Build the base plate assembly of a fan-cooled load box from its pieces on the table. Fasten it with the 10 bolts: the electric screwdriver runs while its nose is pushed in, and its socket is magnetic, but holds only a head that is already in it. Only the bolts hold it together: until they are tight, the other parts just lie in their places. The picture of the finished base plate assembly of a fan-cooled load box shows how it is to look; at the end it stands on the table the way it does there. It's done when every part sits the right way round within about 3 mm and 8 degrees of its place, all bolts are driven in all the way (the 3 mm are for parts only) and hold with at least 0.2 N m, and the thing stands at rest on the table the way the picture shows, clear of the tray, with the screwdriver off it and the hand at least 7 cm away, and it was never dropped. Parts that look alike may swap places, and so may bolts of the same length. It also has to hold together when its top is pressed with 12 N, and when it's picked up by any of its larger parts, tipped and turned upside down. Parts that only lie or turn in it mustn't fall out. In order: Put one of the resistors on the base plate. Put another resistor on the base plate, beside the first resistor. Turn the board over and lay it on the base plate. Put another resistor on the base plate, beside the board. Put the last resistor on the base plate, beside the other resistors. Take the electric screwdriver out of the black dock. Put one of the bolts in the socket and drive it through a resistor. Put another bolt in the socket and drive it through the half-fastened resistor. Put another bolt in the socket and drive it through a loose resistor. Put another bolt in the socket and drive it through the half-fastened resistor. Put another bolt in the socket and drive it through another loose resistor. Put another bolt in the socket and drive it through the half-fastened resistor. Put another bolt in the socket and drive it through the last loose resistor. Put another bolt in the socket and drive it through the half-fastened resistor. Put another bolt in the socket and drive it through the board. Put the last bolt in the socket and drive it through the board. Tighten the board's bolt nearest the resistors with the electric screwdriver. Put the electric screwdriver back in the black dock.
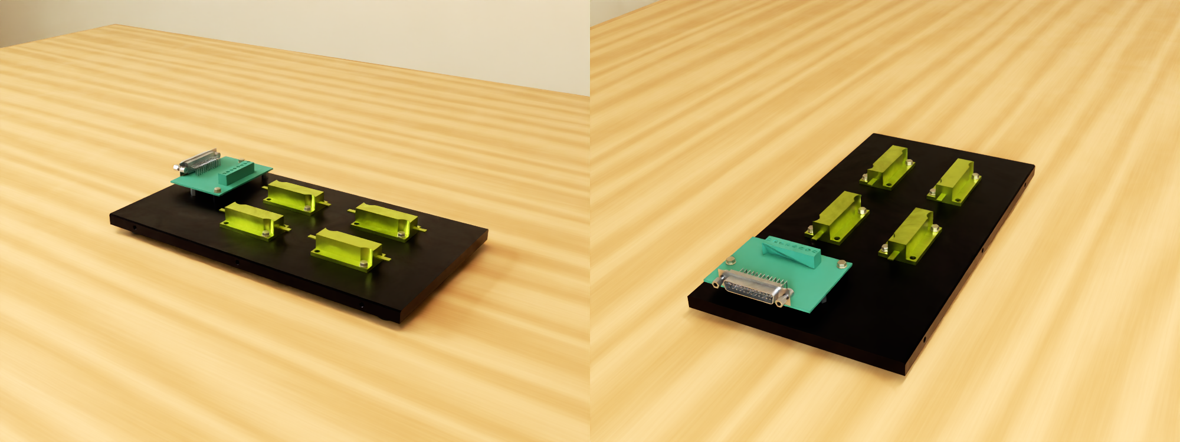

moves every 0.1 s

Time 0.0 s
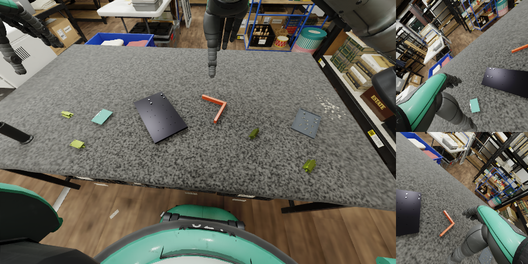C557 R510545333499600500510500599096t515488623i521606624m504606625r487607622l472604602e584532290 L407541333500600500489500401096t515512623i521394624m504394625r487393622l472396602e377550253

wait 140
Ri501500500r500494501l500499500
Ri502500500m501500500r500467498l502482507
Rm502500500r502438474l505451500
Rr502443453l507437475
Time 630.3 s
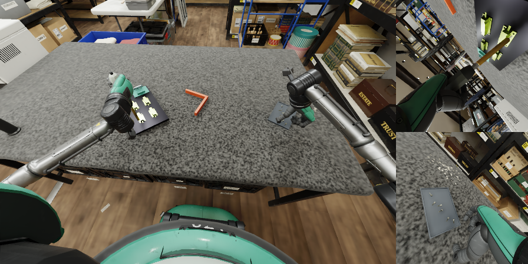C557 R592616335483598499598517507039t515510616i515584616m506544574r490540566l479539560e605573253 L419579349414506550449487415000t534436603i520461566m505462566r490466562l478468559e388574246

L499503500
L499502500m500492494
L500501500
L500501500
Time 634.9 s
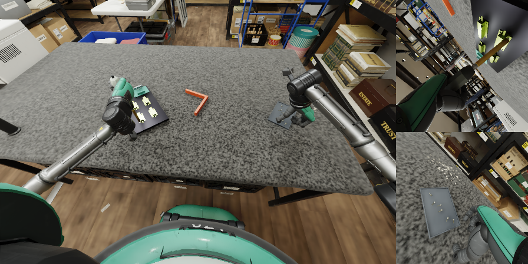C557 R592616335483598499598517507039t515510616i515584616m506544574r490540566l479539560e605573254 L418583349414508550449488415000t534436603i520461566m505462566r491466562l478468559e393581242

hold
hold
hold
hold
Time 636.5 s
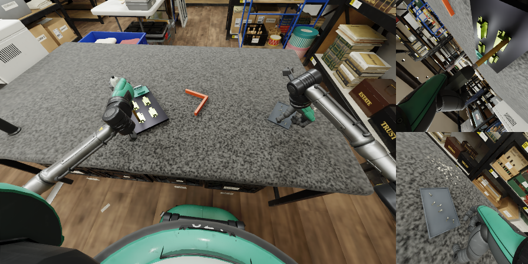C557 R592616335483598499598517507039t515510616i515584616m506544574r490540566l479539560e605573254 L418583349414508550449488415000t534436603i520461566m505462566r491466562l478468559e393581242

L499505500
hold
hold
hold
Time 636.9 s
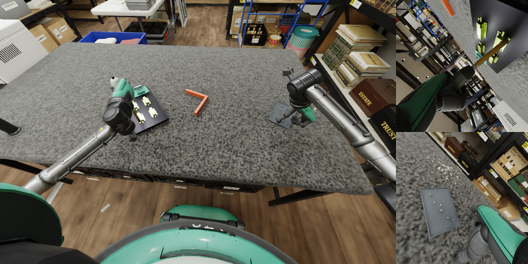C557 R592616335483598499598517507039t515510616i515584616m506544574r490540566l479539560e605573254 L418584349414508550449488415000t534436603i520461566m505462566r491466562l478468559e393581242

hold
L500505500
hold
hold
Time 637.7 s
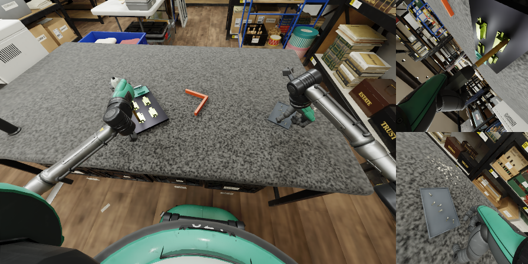C556 R593612338483598499598517507039t515510616i515584616m506544574r490540566l479539560e605569257 L419580353414508551449488415000t534436603i520461566m505462566r491466562l478468559e393576246

hold
L499505500
hold
hold
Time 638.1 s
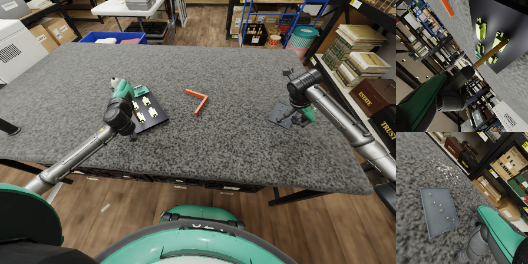C557 R592616335483598499598517507039t515510616i515584616m506544574r490540566l479539560e605573254 L418584349414508550449488415000t534436603i520461566m506462566r491466562l478468559e393581242

hold
Lm500493493
L500505500r499493492
Lm499492494
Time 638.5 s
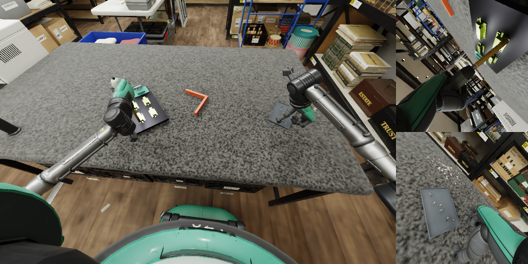C557 R592616335483598499598517507039t515510616i515584616m506544574r490540566l479539560e605573254 L418584349414508550449488415000t534436603i520461566m506462566r490466562l478468559e393581242

hold
hold
L499505500
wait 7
Lr499492493
hold
Li502491493
Lm500493493
R500500501500497500500
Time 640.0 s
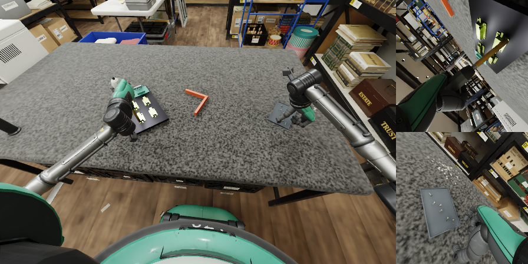C556 R593612338483598499598517507039t515510616i515584616m506544574r490540566l479539560e605569257 L419580353414508551449488415000t535436603i521461566m505462566r490466562l478468559e393577246

R500500502500492500500 Lr500493492
R501501503500486500500
R502502504500480500500 Li501492492
R503502505500474500500
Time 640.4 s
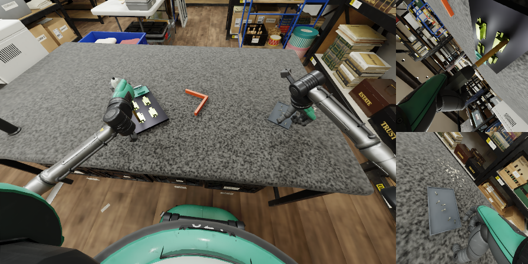C556 R593612339483598496596517524039t515510616i515584616m506544574r490540566l479539560e607568255 L419580353414508551449488415000t535436603i521461566m505462566r491466562l478468559e393576246

R504501506500469500500
R505501507500467500500e516487487
R506501507500466500500 Li500492492
R506500507500466500500
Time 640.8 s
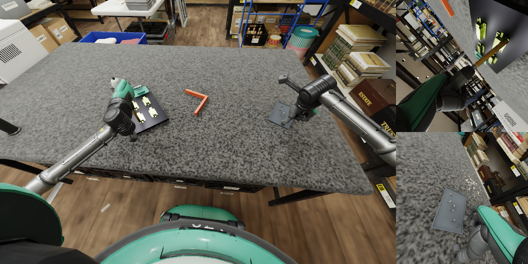C556 R595613341487598489576518563039t515510616i515584616m506544574r490540566l479539560e613563251 L419580353414508551449488415000t534436603i521461566m505462566r491466562l478468559e393576246

R505501507501466500500
R503502507501469500500
R502504506500472500500 L499506501
R500507505500478501500
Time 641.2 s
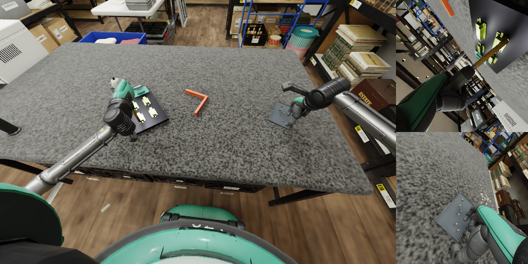C556 R597614343493598484542518589039t515510616i515584616m506544574r490540566l479539560e616560248 L419580353414508551449488415000t534436603i520461566m505462566r491466562l478468559e393577246

R498509504500484501500
R496512503500491500500
R495512502500495500500
R496510502
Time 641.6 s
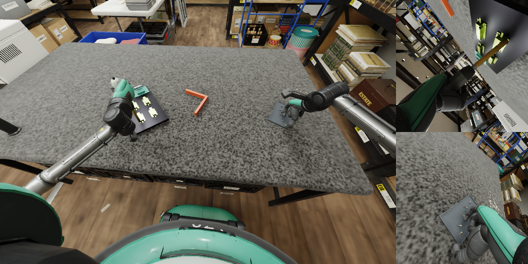C556 R596618344495598483527518595039t515510616i515584616m506544574r490540566l479539560e616561248 L419580353414508551449488415000t534436603i520461566m505462566r491466562l478468559e393576246

R498506501
R499503502 L500505500r499493492
R500502503 Li501492492m501493493
R501500506 Ll500490489
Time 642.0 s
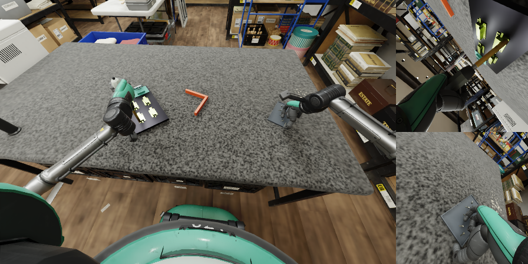C556 R596619345495598483526518595039t515510616i515583616m506544574r490540566l479539560e615562248 L419580353414508551449488415000t534436603i520461566m506462566r491466562l478468559e393577246

R503500507
R503499509
R502499510 Lm500493493
R500499510
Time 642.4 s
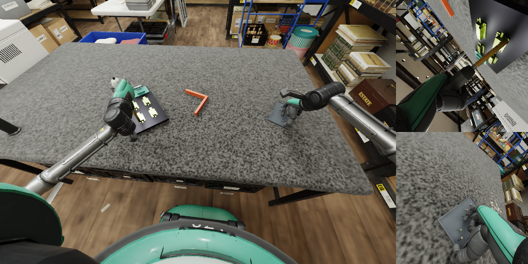C556 R597619348495598483526518595039t515510616i515584616m506544574r490540566l479539560e614562251 L419580353414508551449488415000t534436603i520461566m506462566r490466562l478467560e393577246

R499500510
R498500509
R496500509 Li502492493m499493493l499491488
R494500508
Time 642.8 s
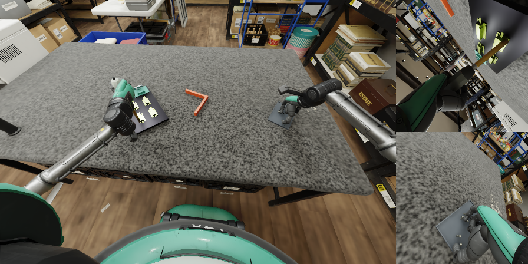C556 R596619352495598483526518595039t515510616i515584616m506544574r490540566l479539560e611563254 L419580353414508551449488415000t534436603i520461566m506462566r490466562l478467560e393577246

R493500506
R492500505
R490500504 Li501492492
R490499502
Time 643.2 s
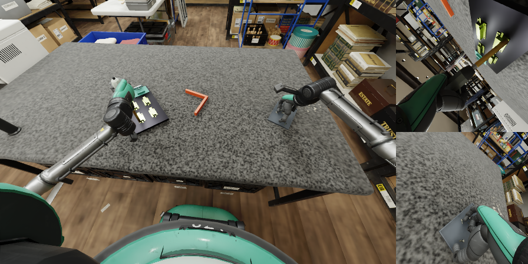C556 R593619354495598483526518595039t515510616i515584616m506544574r490540566l479539560e610564256 L419580353414508551449488415000t534436603i521461566m505462566r490466562l478468559e393577246

R490498500
R491498499 Lr499493493
R492500498t500500499 Lm500493493
R495499499
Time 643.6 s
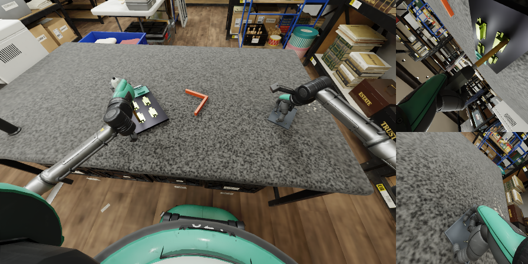C556 R590618353495598483526518595039t515510616i515584616m506544574r490540566l479539560e609564256 L419580353414508551449488415000t534436603i521461566m505462566r490466562l478468559e394577246

R498497500501500500500t500502497i500498497
R501494501502501499500t500504498i500497500 Li500492492l500491487
R503494501503501499500t500511499i501489498m500500498r500501498l500501498
R504494502504500499500t501518497i502482496m500500497r500500497l500500497
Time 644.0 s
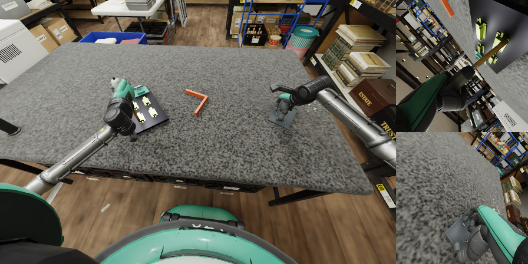C556 R590617353496599486527515595033t515514613i515580615m506544573r490540566l479539559e610564255 L419580353414508551449488415000t534436603i520461566m505462566r490466562l478468559e394577246

R506496503506500498500t502521495i503479493m500500497e506495494 Lr500493492
R507498503507501499500t502518494i503484493m500500497r500500497l501500497
R507499503508501500500t503517486i504486487m500500497r500500497
R509501504508501505500t502512489i503491490m500500497l501501498 Li501492492
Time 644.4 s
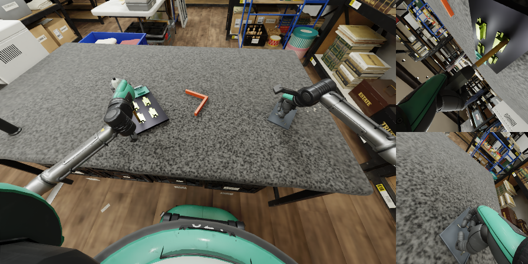C556 R592616355497600495528506596000t518537606i519557606m507544569r491540562l479539556e612563252 L419580353414508551449488415000t534436603i520461566m505462566r491466562l478468559e394577246

R511502505508501509500t502511491i502490493m500500497r500500497l500500498 Lm501493493
R513504505507501514500t501507498i500494500m500500497l500500498
R513503504507501516500t501510496i500491498m500500497r499500497l500500498
R511502504506501514500t501511495i501490497m500500497r499501497l500501498
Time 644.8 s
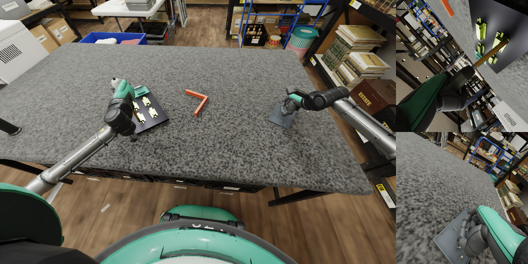C556 R596617357480598505529501596000t519542603i520554603m507544566r491540559l479540553e615563247 L419580353414508551449488415000t534436603i520461566m506462566r491466562l478468559e394577246

R508502502504501511500t499493504i498505505m500499506r500500504l500500504 L499506500
R504501502i497505504m500501508r500500506l500499505 Lm500493493
R501501501501500503500m500500509
hold
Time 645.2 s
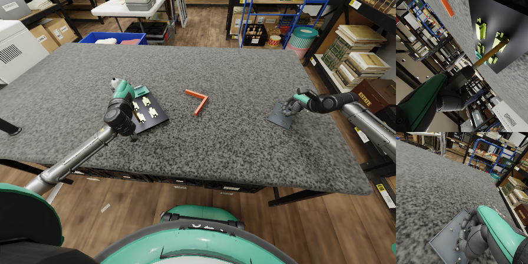C556 R598617358470595509529500596000t518537606i519558608m507544572r490540563l479539557e615563246 L419580353414508551449488415000t534436603i520461566m506462566r491466562l478468559e393577246

Rr500500502l500500502
Rr500500502 Lm499493493
Rl500500502 Li502492492
hold
hold
hold
Li501492492
hold
hold
hold
Lm500493493
hold
Li500492492
hold
hold
Lr499493493
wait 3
Li501492492
Lm501493493
hold
hold
Lr499493492
hold
hold
Lm500493493
hold
hold
Li502492492m499493493
hold
hold
